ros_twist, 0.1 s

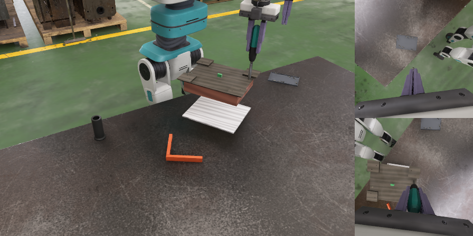R 584 -102 319, 0 0 -100, 94 33 0, 27. L 400 390 261, -1 1 -100, -76 -65 0, 2. Base. Camera 1230 -1032 802, -61 52 -59, 65 76 0

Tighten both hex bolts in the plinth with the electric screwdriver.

right_twist: {linear: {x: 0.000, y: 0.000, z: 0.000}, angular: {x: 0.00, y: 0.00, z: 0.00}}
right_gripper: {position: 0.017}
left_twist: {linear: {x: 0.000, y: 0.000, z: 0.000}, angular: {x: 0.00, y: 0.00, z: 0.00}}
left_gripper: {position: 0.000}
cmd_vel: {linear: {x: 0.000, y: 0.000}, angular: {z: 0.00}}
